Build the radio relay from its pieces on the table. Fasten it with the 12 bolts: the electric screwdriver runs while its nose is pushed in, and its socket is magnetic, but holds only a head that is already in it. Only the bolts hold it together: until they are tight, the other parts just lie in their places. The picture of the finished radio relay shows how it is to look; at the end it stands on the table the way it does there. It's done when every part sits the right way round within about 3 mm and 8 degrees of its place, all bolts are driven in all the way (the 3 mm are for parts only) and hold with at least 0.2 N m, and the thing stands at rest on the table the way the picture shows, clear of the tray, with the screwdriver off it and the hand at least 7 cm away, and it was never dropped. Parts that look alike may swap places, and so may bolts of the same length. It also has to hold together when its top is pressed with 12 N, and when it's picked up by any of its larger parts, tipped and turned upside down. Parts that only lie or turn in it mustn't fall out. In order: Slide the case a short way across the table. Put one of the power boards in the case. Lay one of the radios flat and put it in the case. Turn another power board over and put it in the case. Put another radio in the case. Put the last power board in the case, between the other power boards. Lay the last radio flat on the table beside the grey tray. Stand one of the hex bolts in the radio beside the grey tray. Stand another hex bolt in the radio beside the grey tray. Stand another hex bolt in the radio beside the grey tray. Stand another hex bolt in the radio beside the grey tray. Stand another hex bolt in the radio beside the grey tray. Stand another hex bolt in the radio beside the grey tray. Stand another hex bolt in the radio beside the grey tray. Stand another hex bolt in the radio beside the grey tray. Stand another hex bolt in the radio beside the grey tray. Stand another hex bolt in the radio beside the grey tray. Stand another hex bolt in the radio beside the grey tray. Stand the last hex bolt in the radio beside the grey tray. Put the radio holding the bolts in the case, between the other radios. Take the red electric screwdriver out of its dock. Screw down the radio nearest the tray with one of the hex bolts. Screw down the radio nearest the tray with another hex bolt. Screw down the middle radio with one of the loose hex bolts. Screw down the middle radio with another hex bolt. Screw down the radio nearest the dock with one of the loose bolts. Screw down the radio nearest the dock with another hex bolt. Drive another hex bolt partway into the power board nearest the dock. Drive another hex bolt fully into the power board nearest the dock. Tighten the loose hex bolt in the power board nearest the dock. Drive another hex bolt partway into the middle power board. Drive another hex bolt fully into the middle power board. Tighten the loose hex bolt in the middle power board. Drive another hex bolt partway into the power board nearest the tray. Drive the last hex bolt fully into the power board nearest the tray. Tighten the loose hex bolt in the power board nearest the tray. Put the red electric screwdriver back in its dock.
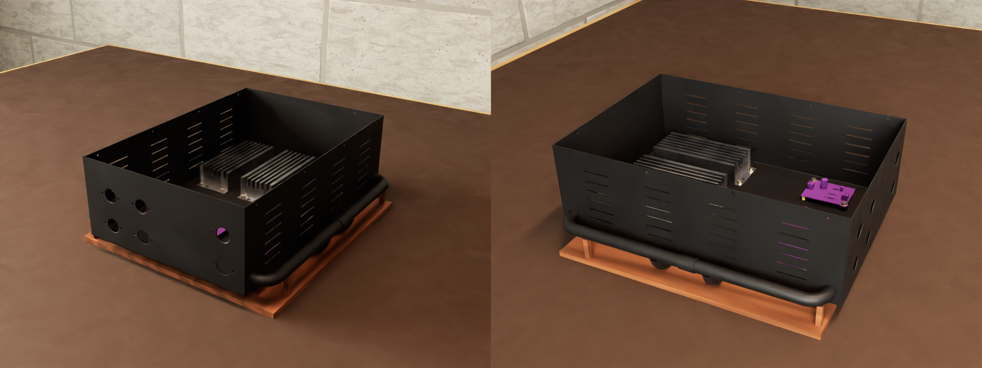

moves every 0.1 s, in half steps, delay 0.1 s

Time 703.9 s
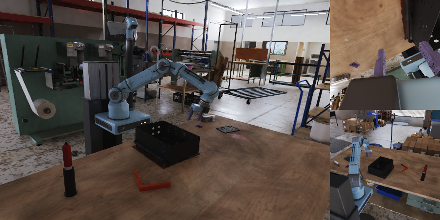C517 R553607558471595506415477453063e501530592

R521520559501534494500
R523522560499536494500
R523524560499534494500
R523524560500534492500
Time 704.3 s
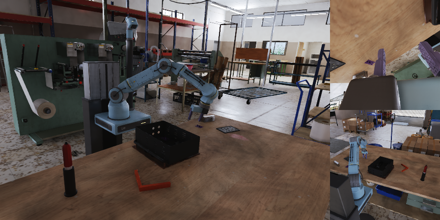C517 R558611571477597513405481476063e503529597

R523524560500536492500
R520522561497536493500
R521520559497534493500
R521520557497534493500
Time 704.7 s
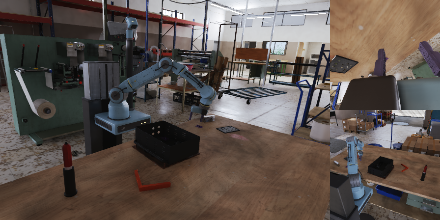C517 R563617584487598516401486503063e504529605

R524522556497534495500
R523524560497534495500
R522524562497536493500
R521522559495536495500
